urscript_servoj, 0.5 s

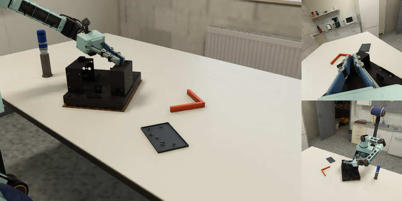R joints -59 76 -59 93 -15 58 117, 538 -84 156, 5 -96 -27, -100 -5 0, 13. Torso joints 317. Base. Camera -203 -953 514, 66 62 -42, 69 -73 0
servoj([-1.0336, 1.3252, -1.0301, 1.6259, -0.2628, 1.0066, 2.0432])
rq_move(231)
set_torso([0.317])
set_base([0.000, 0.000, 0.0000])

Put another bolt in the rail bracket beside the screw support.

servoj([-1.0300, 1.3242, -1.0335, 1.6349, -0.2653, 0.9941, 2.0424])
